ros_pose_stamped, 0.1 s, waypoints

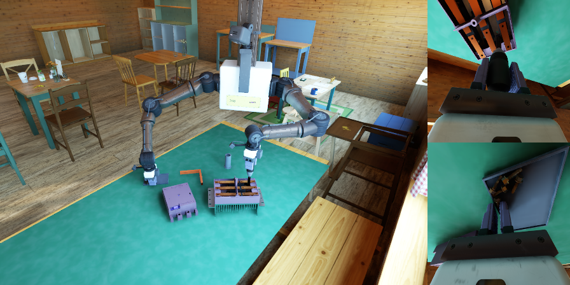R 481 -476 20, -1 5 -100, -99 -16 0, 9. L 518 89 262, 0 0 -100, -96 29 0, 37. Base. Camera 1560 101 1024, -84 -16 -53, -19 98 0
right_pose: {position: {x: 0.4807, y: -0.4764, z: 0.0198}, orientation: {x: -0.762, y: 0.647, z: 0.018, w: 0.016}}
right_gripper: {position: 0.0094}
left_pose: {position: {x: 0.5176, y: 0.0891, z: 0.2622}, orientation: {x: -0.596, y: 0.803, z: 0.001, w: 0.000}}
left_gripper: {position: 0.0366}
base: {forward: 0.0000, left: 0.0000, turn_left: 0.000}

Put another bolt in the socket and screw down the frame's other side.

right_pose: {position: {x: 0.4804, y: -0.4764, z: 0.0149}, orientation: {x: -0.763, y: 0.645, z: 0.021, w: 0.018}}
right_gripper: {position: 0.0104}
left_pose: {position: {x: 0.5175, y: 0.0893, z: 0.2589}, orientation: {x: -0.596, y: 0.803, z: 0.000, w: 0.000}}
left_gripper: {position: 0.0003}
base: {forward: 0.0000, left: -0.0001, turn_left: 0.000}
